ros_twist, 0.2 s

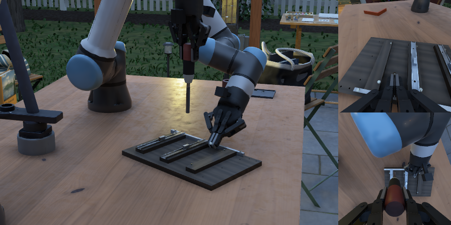R 391 155 1023, 1 2 -100, 87 -50 0, 31. L 481 84 805, -27 -72 -64, -94 35 0, 2. Camera 687 -1263 1324, -23 92 -31, 97 24 0

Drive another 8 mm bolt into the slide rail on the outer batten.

right_twist: {linear: {x: 0.035, y: 0.022, z: 0.022}, angular: {x: 0.00, y: 0.00, z: 0.00}}
right_gripper: {position: 0.010}
left_twist: {linear: {x: 0.025, y: 0.057, z: 0.105}, angular: {x: 0.00, y: 0.00, z: 0.00}}
left_gripper: {position: 0.000}
